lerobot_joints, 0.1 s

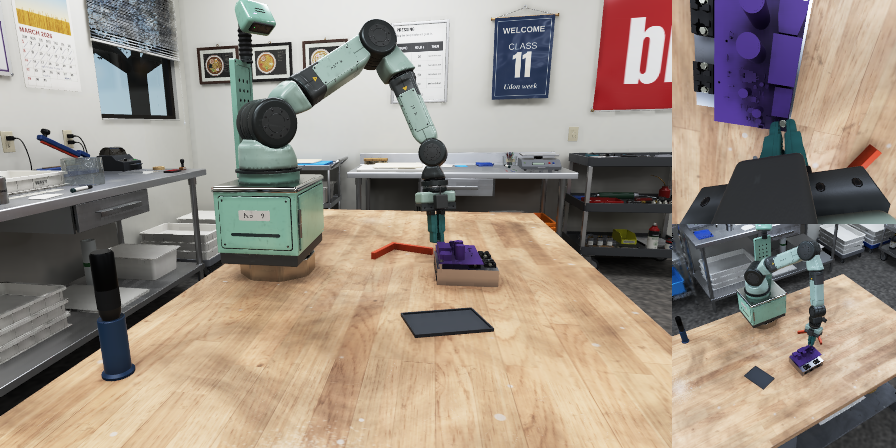R joints -44 53 -26 114 33 20 63, 409 104 74, 7 -15 -99, -93 -38 0, 8. Camera 391 -1065 372, -21 95 -22, 98 21 -2
{"j1.pos": -44.1, "j2.pos": 52.6, "j3.pos": -26.2, "j4.pos": 114.4, "j5.pos": 33.3, "j6.pos": 20.0, "j7.pos": 63.3, "grip.pos": 9}

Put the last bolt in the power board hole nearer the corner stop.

{"j1.pos": -44.1, "j2.pos": 52.6, "j3.pos": -26.2, "j4.pos": 114.4, "j5.pos": 33.3, "j6.pos": 20.0, "j7.pos": 63.2, "grip.pos": 0}
